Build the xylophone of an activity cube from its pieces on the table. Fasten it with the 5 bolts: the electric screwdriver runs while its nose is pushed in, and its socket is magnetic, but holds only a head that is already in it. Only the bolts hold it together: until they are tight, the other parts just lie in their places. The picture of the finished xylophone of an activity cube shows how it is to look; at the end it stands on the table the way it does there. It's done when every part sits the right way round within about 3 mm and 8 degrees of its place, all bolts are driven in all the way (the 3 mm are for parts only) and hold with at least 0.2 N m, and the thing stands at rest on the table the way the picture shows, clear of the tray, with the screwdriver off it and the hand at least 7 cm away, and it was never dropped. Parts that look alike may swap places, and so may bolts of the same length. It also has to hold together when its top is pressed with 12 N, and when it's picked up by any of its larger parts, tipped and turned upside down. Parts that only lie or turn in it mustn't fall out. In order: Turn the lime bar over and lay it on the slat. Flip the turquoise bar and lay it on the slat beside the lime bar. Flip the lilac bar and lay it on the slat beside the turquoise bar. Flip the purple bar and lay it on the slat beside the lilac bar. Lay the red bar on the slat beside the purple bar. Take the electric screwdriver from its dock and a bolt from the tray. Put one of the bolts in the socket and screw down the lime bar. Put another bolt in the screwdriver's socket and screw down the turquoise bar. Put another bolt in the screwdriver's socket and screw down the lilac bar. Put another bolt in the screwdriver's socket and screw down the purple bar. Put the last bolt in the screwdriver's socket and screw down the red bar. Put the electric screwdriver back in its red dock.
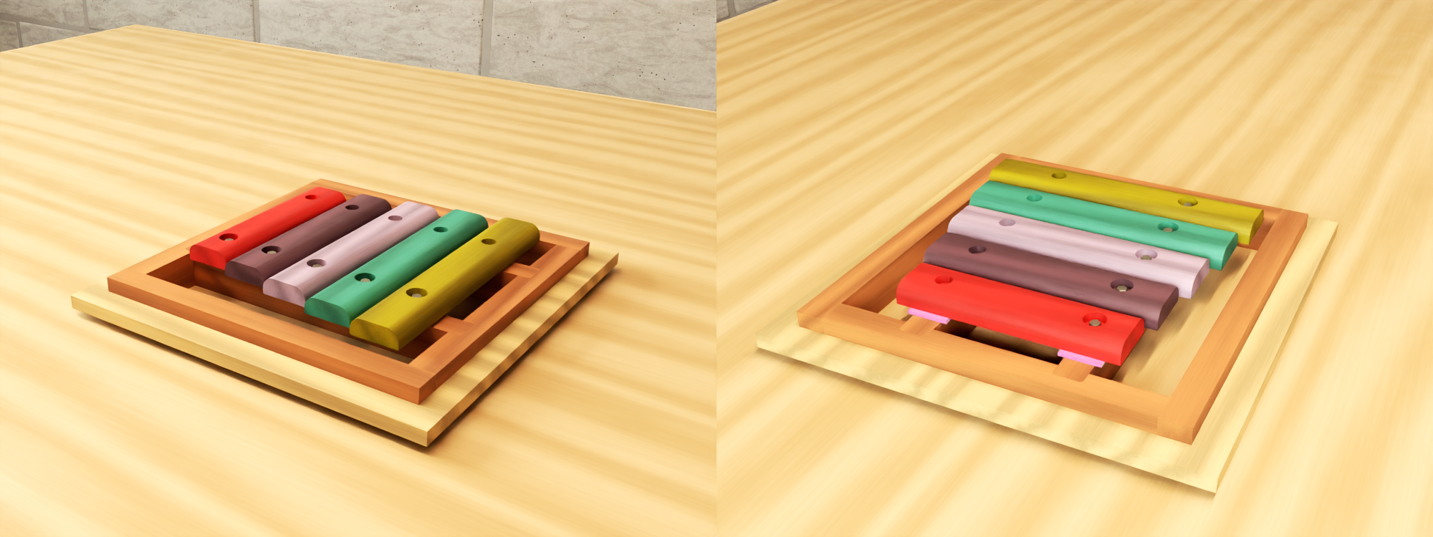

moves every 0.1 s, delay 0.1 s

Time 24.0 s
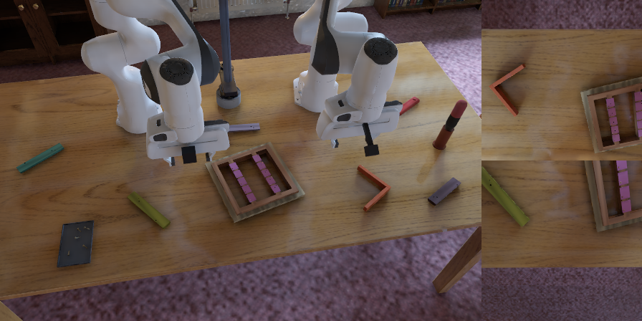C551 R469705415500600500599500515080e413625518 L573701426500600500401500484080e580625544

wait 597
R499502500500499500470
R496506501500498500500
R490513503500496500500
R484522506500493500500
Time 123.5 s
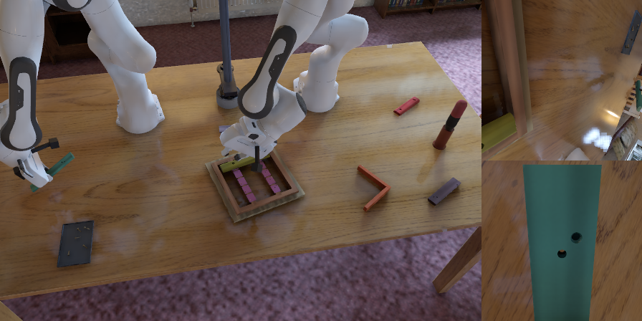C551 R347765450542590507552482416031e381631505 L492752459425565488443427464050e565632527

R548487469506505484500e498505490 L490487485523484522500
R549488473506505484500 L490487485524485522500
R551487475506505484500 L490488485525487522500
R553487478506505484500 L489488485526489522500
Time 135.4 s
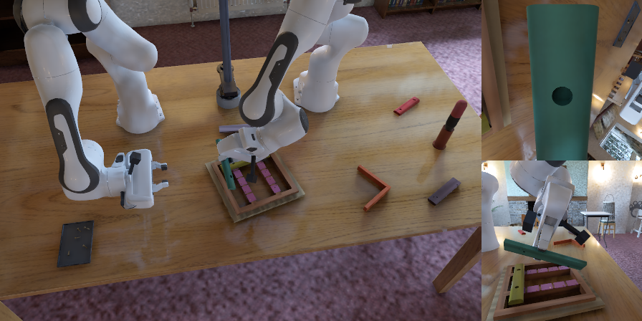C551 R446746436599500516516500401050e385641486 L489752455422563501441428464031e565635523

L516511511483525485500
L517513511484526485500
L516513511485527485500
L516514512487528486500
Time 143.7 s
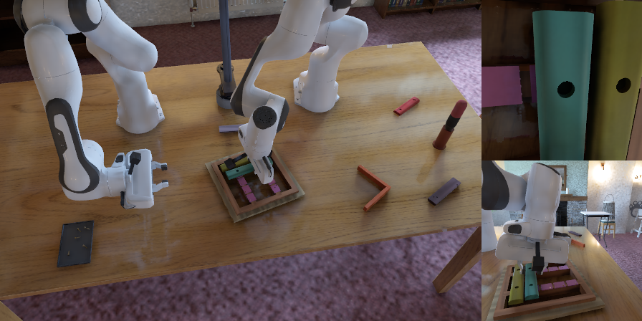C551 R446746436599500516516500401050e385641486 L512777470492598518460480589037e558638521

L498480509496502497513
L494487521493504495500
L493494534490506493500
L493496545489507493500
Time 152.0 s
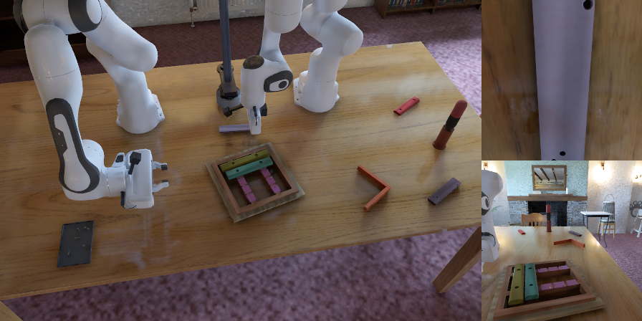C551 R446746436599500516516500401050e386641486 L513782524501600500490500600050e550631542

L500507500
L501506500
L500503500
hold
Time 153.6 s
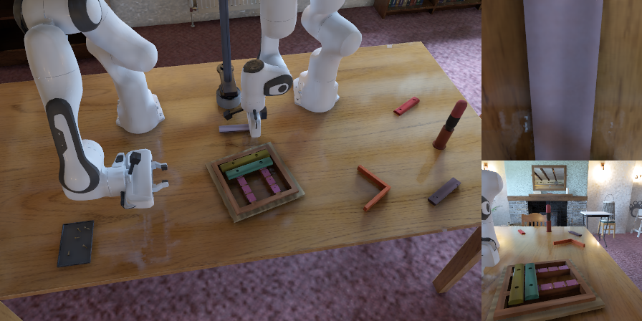C551 R446746436599500516516500401050e386641486 L513786524500600500490500600050e545634540

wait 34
L500500500500500500478
hold
hold
L500501500
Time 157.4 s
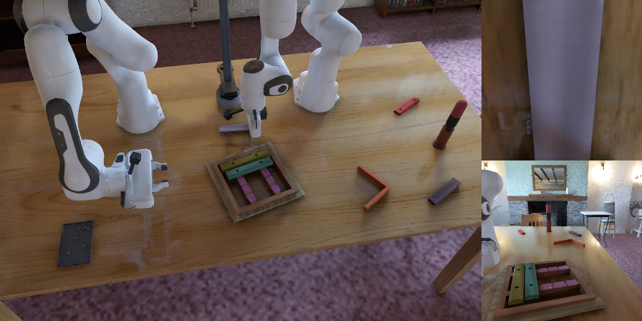C551 R446746436599500516516500401050e386641486 L513786524500600500490500600037e545634540

L500501500500500500493
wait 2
L500501500500500500504
L500498500
L500493500
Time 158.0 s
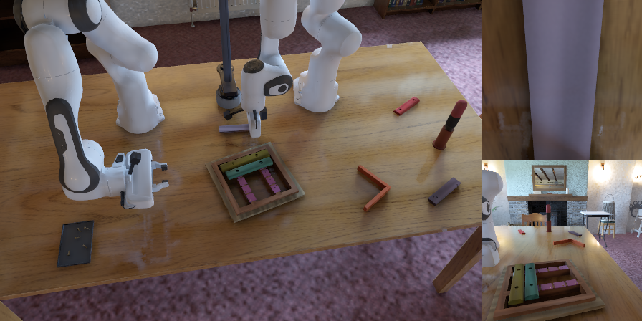C551 R446746436599500516516500401050e386641486 L513786524500600500490500600031e545634540

L500485500
L500478498500498500500
L501476495500495500500
L504482490501490501500
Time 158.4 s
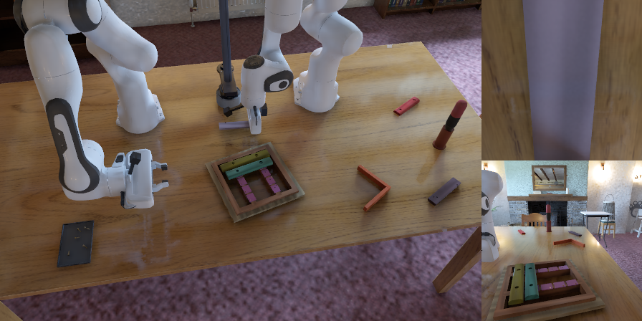C551 R446746436599500516516500401050e386641486 L513780524500600500489500599031e552630543

L506487484501485501500
L508487478501480502500
L508484474501477503500
L510483473501476504500
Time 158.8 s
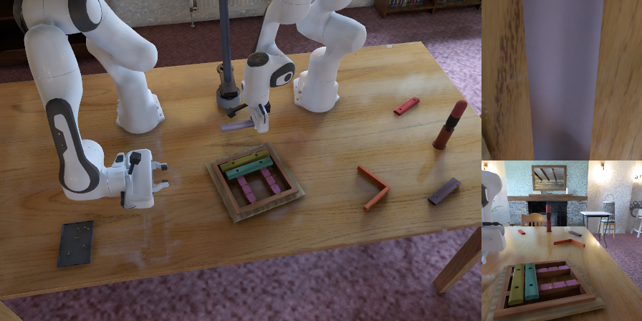C551 R446746436599500516516500401050e386641486 L515774518498600501469498595031e561626547

L510483473501475505500
L511484473502474506500
L512485473502474506500
L513485473502474506500
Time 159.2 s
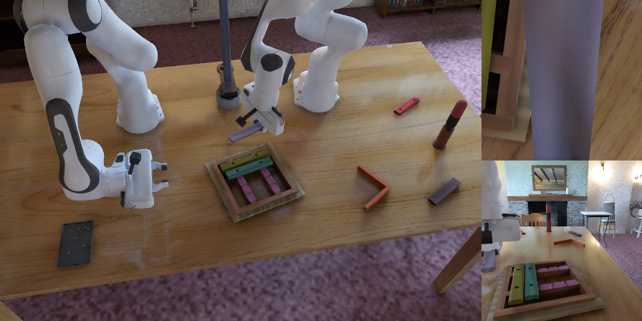C551 R446746436599500516516500401050e386641486 L519767507489599502437492577031e565624552

L514485474503474507500
L514485475504474509500
R503500500 L514485476505474510500
R509498501 L515486476506474511500
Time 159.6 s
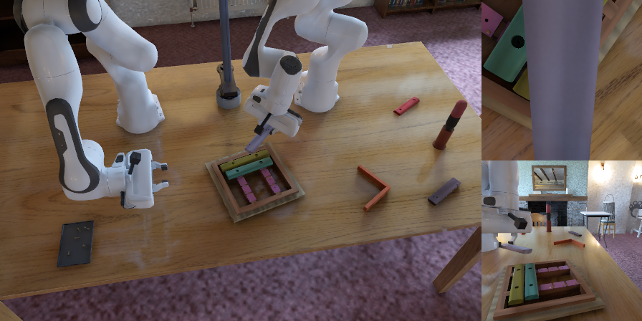C551 R446746436599500516516500401050e385641486 L525761495477597500414480547031e570623555

R519495504 L516486476507474511500
R531492506 L516487477508474512500
R542491507 L517487477509475513500
R549489508 L518486478510475515500
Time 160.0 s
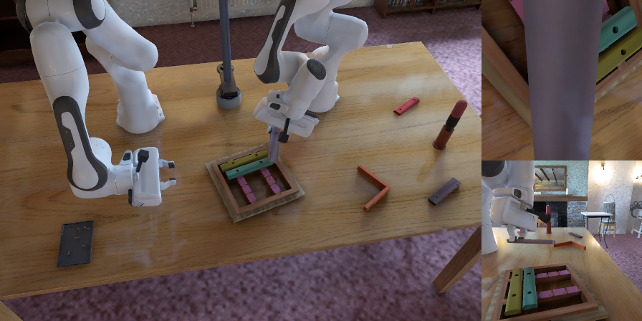C551 R454744437599500516516500401050e389640487 L531755486462592498408462508031e574623557

R552489509 L519485478511475516500
R553488510500501500500 L519485478512476516500
R553490510 L520487478514477517500
R554492509 L521487479515477519500
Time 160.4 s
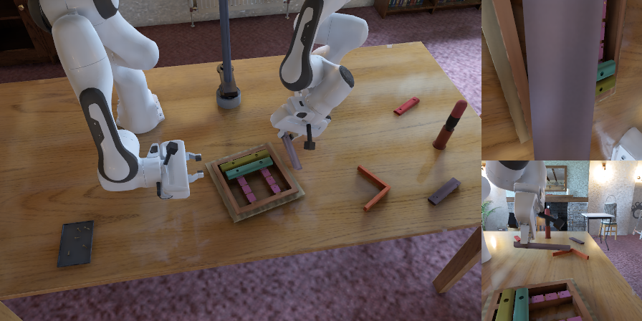C551 R475739441599499516516500401050e397637489 L539749476443582495423445469031e578622556

R556493508 L523487481516478520500
R557495509 L524487482517480521500
R556497509 L525488483519481522500
R555499509 L526488483520482523500
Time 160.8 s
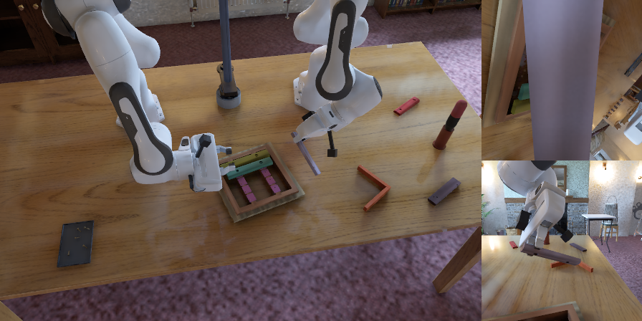C551 R498736445599499516516500401050e406637488 L548743468424565491456439434031e581623552

R555499509 L527488485521484525500
R555500510 L527488487522487526500
R555502510 L528488489523489527500
R555504509 L528488490524491527500
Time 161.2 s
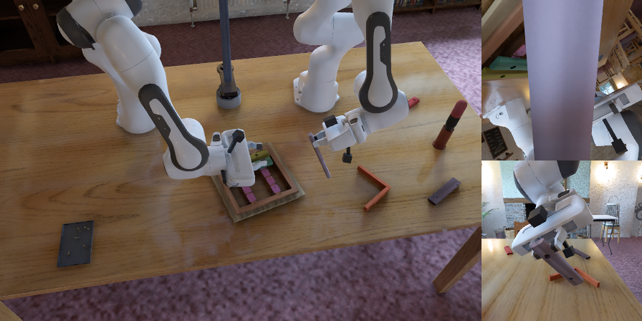C551 R522736449599499516516500401050e414641484 L559738461409539487494456410031e585625541

R552504508 L526489492523494527500
R546505507 L522491494519497523500
R539505506 L513493495514498518500
R534503505 L499493495509499512500
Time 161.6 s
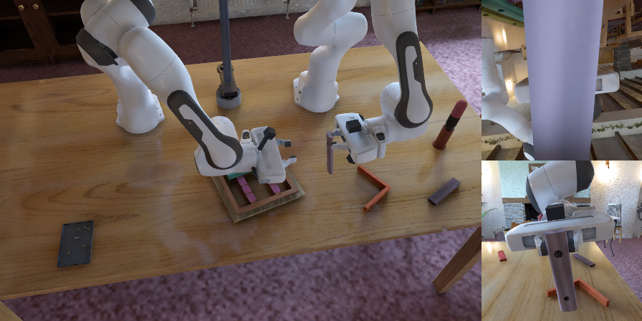C551 R543738452599499516516500401050e424649479 L570733458402510485514489402031e591631528

R529501504 L487494496505500507500
R522501502 L484495497
R514501501 L488496498
R506501500 L493498499
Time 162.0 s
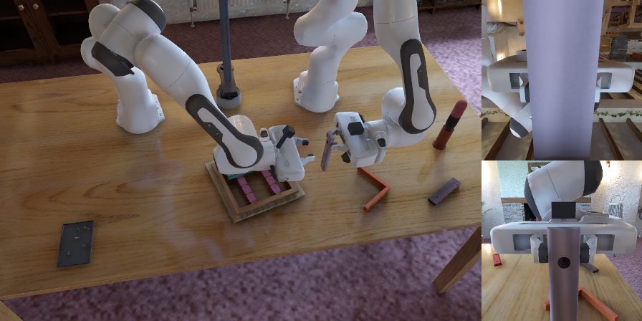C551 R556738454599499516516500401050e430654477 L567730456401499485515500401031e591633525

hold
R500500499
hold
hold
hold
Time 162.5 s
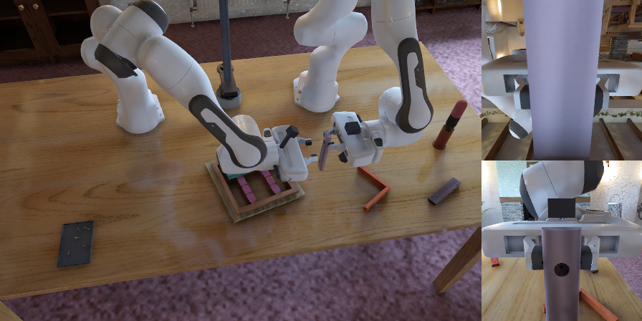C551 R558738454599500515515500401050e431655477 L565730455401500485515500401031e591632526

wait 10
R503500501
R508500502
R512500503
R513500502499500500500
R513500501
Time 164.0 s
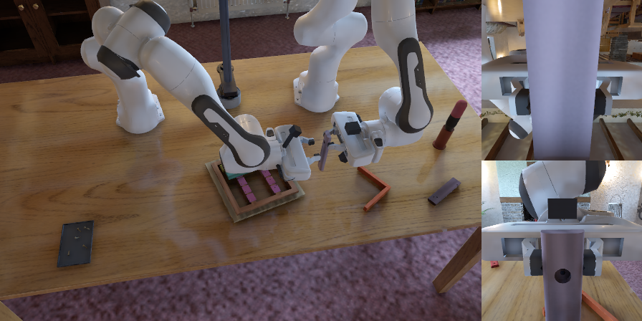C551 R560738455599500516516500401050e433656477 L565730455401500485515500401031e591632526

R513500501
R511500502
R507500501
hold
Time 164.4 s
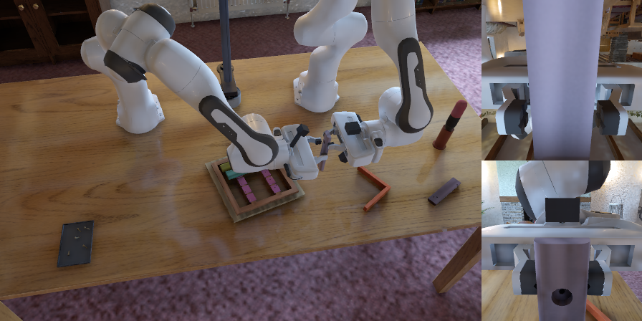C551 R566738455599500516516500401050e436658476 L565730455401500485515500401031e591632526

R501500500
R501500500500500500478
hold
hold
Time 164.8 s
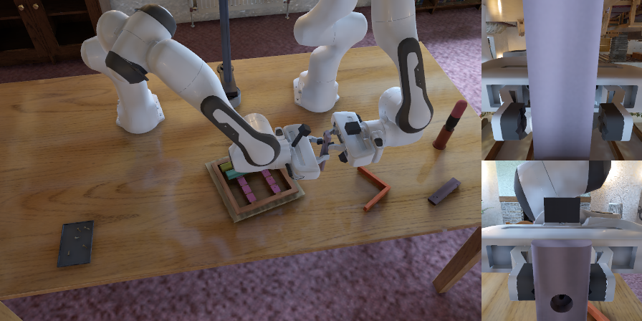C551 R567739456599500516516500401050e437659476 L565730455401500485515500401031e591632526

hold
R500500499500500500494
hold
hold
R499500500
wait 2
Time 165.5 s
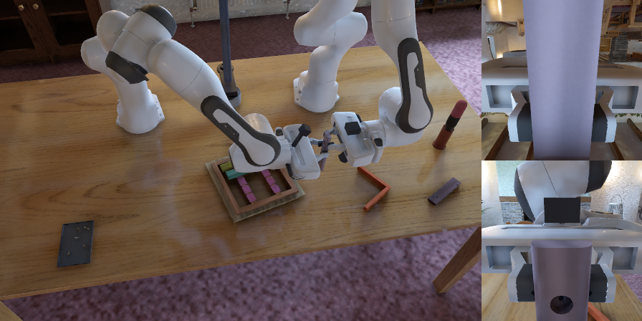C551 R567738456599500516516500401031e437659476 L565730455401500485515500401031e591632526

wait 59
L501500500500500500519
hold
hold
hold
hold
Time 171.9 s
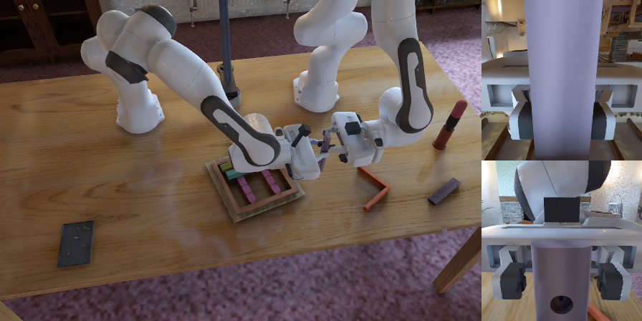C551 R567739456599500516516500401031e437659476 L566730455401500485515500401050e591632526

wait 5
L503500501
L509500502
L520500503
R498499499 L531501504
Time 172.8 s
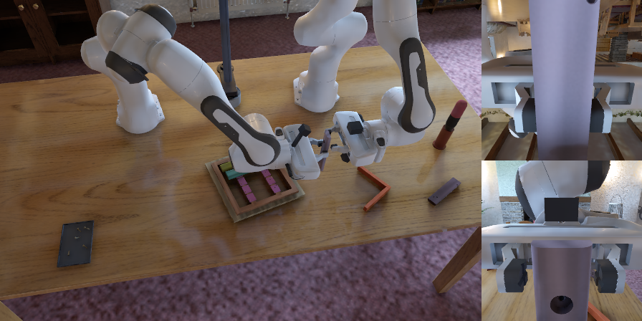C551 R567738456599500516516500401031e437659476 L568730456401500485515500401050e591632526

R492500498 L541502505501500497500
R484501497500500501500 L546505504503500494500e508503497
R479503499499499505500 L548507501506500489500
R478506500498497511500 L549512499509500483500
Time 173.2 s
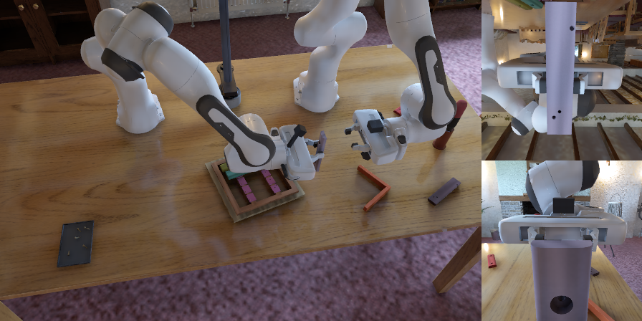C551 R562739455599501515515500401031e435657477 L586731458401506484516502401050e595634525

R477510503497495518500 L551514497510499479500
R473516505495494526500 L553518496511498477500
R470520507494493531500 L553521495512497476500
R467522506493493534500 L553523494512496475500
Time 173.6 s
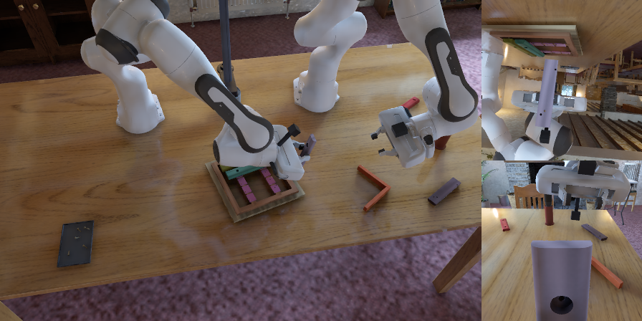C551 R551744456593530522523501403031e432649483 L608738456408537486520512403050e597634525

R466523505492493535500 L552523494511496475500
R467523505492492536500 L551523495510495475500
R468524505492492536500 L551524495510495475500
R468525505492492535500 L552525494509494474500
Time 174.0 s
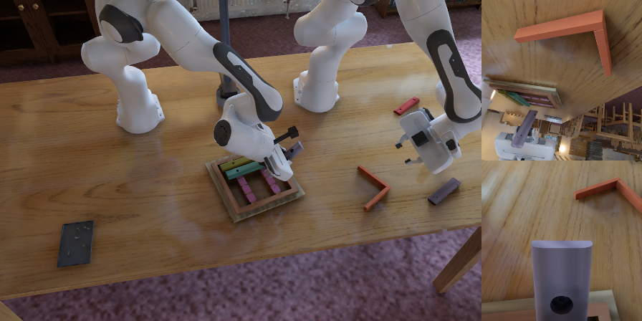C551 R537754459564572527533506406031e435641493 L630747455428568489532518407050e598636522

R468525506492492535500 L551526493509494474500e494512481
R467526507493492535500 L551526492508493474500
R470524506493493532500 L551528493508493474500
R475520504494494527500 L552528496507493474500
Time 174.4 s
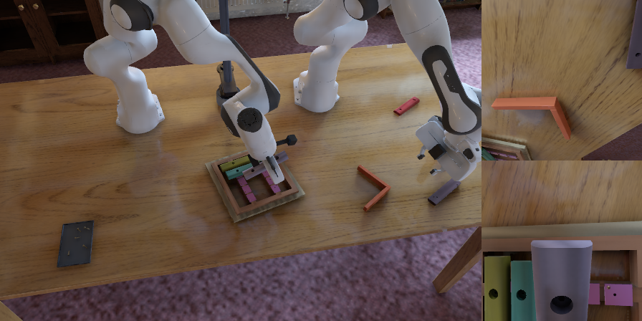C551 R523764461519595524538516409031e441640502 L652758452457590493547516413050e597640515

R482518503496495520500 L549528496506493475500
R489519501497497512500 L545527497505493477500
R494518501498498506500 L535526497503494481500
R497513501 L523523498502496486500
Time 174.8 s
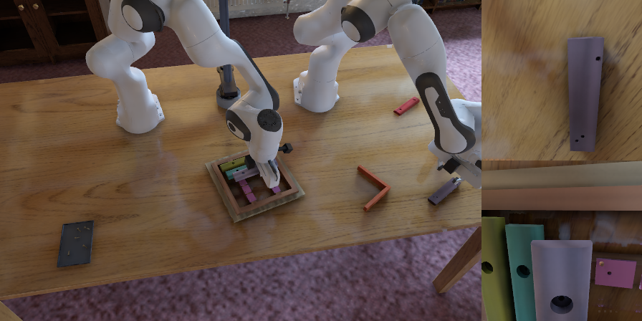C551 R516772462494598520539521410031e447643503 L672769450489599499558506419050e596650505

R499508501500500501500 L513519498501498492500
L505517499
L502513500500500498500
hold
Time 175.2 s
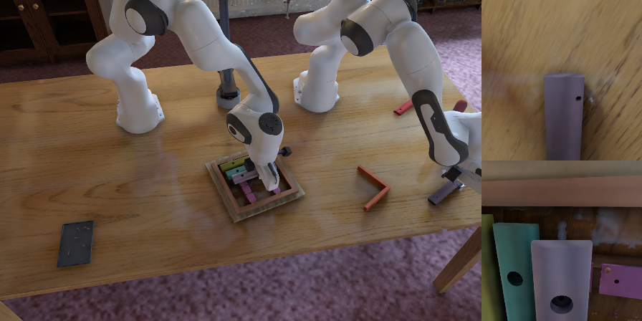C551 R516775462492598520539521410031e449645503 L677777450499600500561501421050e596657499

L499501499
hold
hold
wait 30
R500503500 L500504500
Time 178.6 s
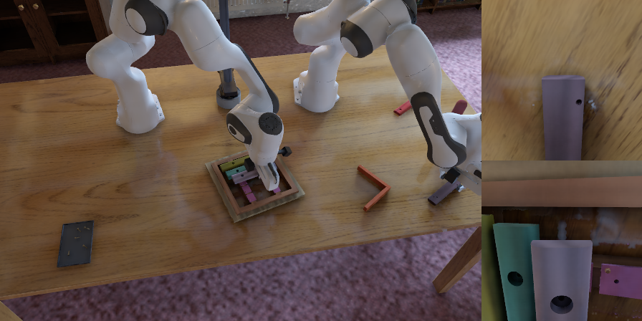C551 R516775462492598520539521410031e449645503 L677778450500600500561500421050e596658498

R500507499 L500510500
R500509499e507505502 L501514500
R500507499499499500500 L501513499
R500504500 L500511499
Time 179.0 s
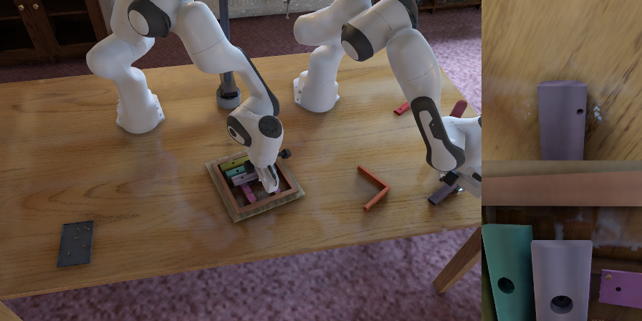C551 R516778462492598520539521410031e451646502 L677782450500600500561500421050e597660497

R499503500 L500510500
R499502500 L501508501
R500501500500500500514 L500505500
R500501500500500500506
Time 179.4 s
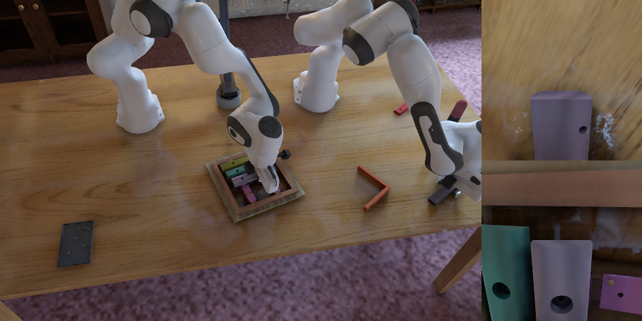C551 R516779462492598519540520410031e452647503 L677786450500600500561500421050e598662496

L499501500
hold
hold
hold
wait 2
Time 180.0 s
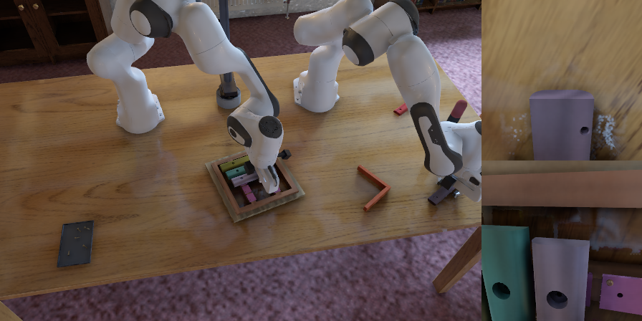C551 R516779462492598519540521411037e452647503 L677786450500600500561500421050e598663495

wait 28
L500500500500500500477
R500497499
R500492499
R502484497500501499500
R504479496501501497513
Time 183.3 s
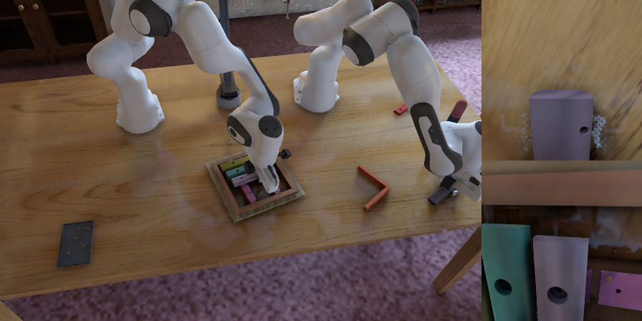C551 R516778462492598519540521410037e451646503 L677786450500600500561500421031e598663495

R508478495502502491500
R511482496503503485500 L500500500500500500494
R516482496504505479500 L500497500
R521479496505507473500 L501492500
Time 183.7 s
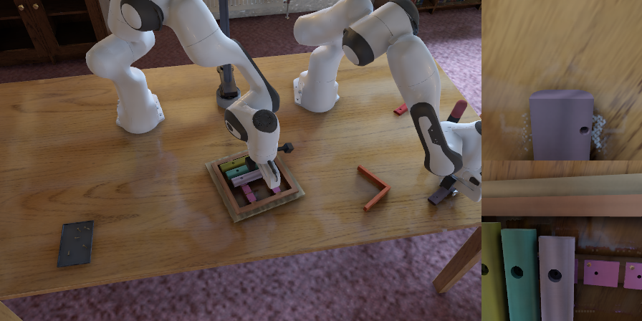C551 R519769460504598521539518410050e446642503 L677786450500600500561500421031e598663495

R523476495506508469500 L499484500500500501500e494491504
R523475494506508467500 L497477501500500502500
R523476494506508467500e483500484 L489475501499501505500
R525477495507508467500 L480479502498503509500
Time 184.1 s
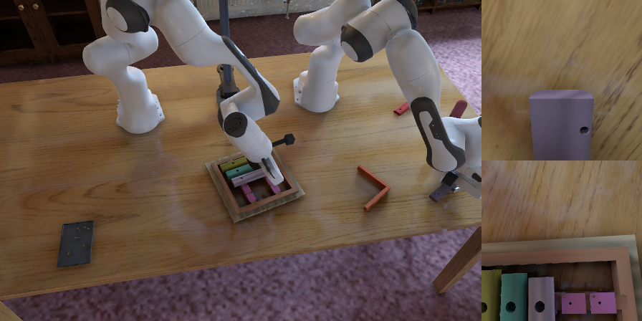C551 R528760458546585525535508407050e438640499 L676780450499600500561501421031e596659497

R526476495508508466500 L467481501497505514500
R525474494508508466500 L456481502496506519500
R525474494507507466500 L450480503495507522500
R526475493507507467500 L448482503495507523500
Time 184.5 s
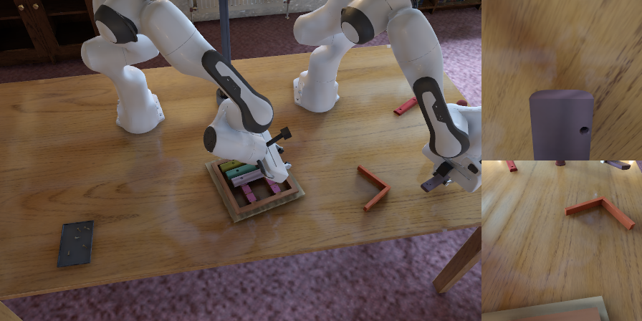C551 R538750456582552523526502404050e432642491 L664772451480598496555508417031e596649505

R523479493507506470500 L448482504494506524500
R519482494506505474500 L447482504493506524500
R518487497504504481500 L447482503492506523500
R520492500503502488500 L447483502492506523500
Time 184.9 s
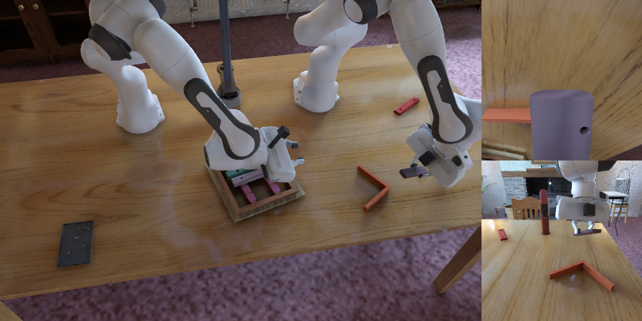C551 R548740453598512518518500402050e429648482 L641764452449586492542516411031e597642513

R521496502502501493500 L448484503492506523500
R518499503 L447485503491505523500
R512500503 L447486503491504523500
L447487502490504523500e499501498
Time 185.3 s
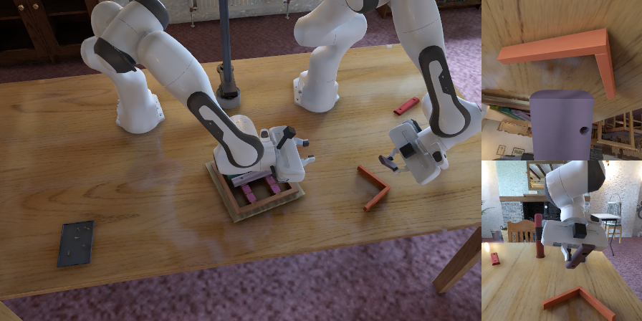C551 R556738454599500515515501401050e432653478 L619757454424564488529517406031e598638518

R501500500 L447487503490504523500
L446487504490503523500
L447488505490502523500
L447490505490502523500
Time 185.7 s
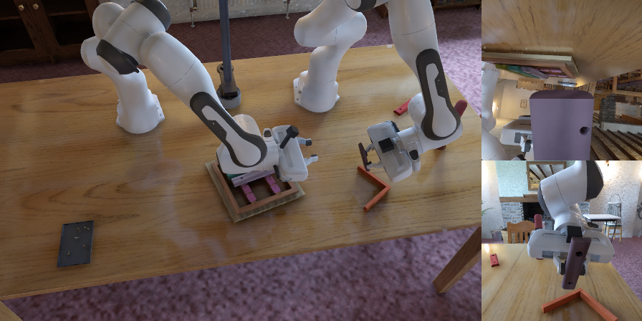C551 R558738454599500515515501401050e433654478 L597752455408535485519510402031e598638518

L453493504491501520500
L461494502492500516500
L468495500495500512500
L471495498497500507500
